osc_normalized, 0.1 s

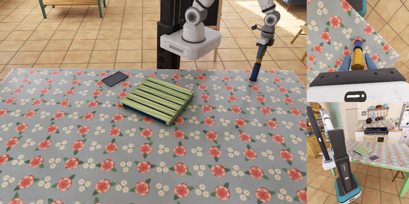R 497 75 935, 0 -1 -100, 3 100 -1, 43. Base. Camera 957 -1316 1672, -54 55 -64, 72 69 0

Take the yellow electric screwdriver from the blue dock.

[-0.003, 0.001, -0.012, 0.000, 0.000, 0.000, 0.22, 0.000, 0.000, 0.000]
